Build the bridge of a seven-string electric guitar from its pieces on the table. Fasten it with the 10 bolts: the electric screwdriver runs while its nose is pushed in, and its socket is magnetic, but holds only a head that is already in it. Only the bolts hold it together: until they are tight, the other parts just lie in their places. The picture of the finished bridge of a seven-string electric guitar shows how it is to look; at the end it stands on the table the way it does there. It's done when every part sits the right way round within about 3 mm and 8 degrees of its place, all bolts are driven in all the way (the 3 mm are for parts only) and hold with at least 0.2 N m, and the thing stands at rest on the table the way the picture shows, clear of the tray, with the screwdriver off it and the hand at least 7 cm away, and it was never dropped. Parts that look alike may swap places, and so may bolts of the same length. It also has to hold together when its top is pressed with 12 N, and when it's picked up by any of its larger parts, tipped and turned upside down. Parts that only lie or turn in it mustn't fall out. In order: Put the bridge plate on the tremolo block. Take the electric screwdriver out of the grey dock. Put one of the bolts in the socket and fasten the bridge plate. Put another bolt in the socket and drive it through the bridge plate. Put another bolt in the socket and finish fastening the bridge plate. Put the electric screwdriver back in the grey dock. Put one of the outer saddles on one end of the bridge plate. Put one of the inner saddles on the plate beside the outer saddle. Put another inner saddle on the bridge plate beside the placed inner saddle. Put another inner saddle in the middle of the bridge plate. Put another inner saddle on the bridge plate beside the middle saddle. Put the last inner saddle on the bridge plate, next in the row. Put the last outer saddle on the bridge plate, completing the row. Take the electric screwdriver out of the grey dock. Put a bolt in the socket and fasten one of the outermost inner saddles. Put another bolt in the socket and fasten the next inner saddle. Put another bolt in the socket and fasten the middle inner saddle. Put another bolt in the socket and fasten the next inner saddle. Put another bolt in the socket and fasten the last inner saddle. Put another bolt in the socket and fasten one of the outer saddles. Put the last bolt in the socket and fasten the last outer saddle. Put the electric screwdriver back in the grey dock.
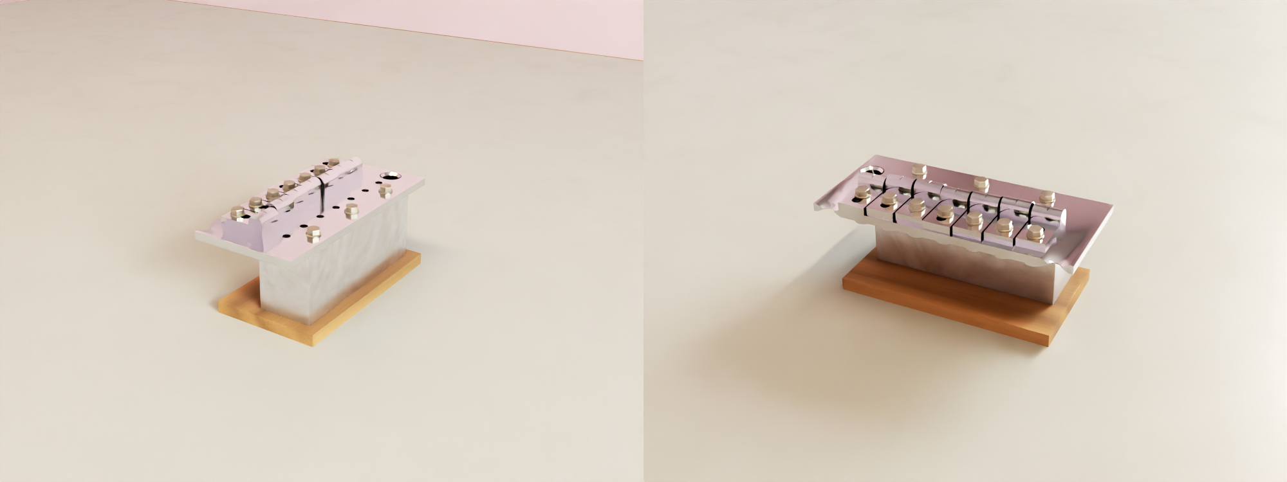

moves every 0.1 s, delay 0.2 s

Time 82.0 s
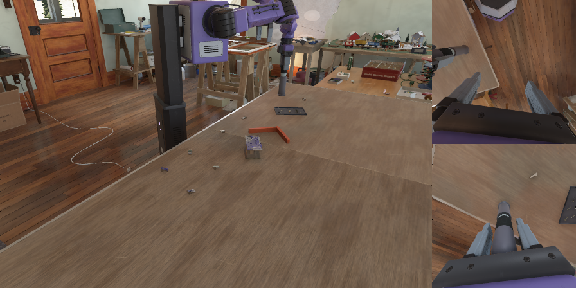C526 R595589675501600502512502401051e572513598 L571558724500600500452500588094e492477724

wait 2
L500500500
R499501500
R499503500
R499504500
R500504500
R500504500
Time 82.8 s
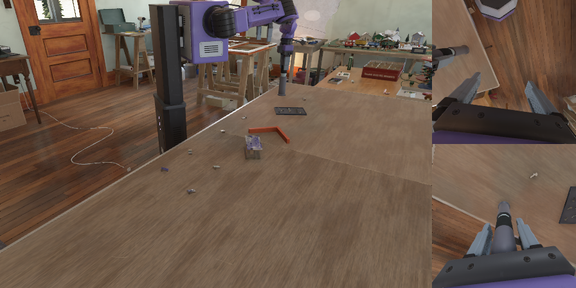C526 R595590675501600502512501401051e572514598 L571558724500600500452500588094e492477725

hold
R499503501
R499503501
R499504501
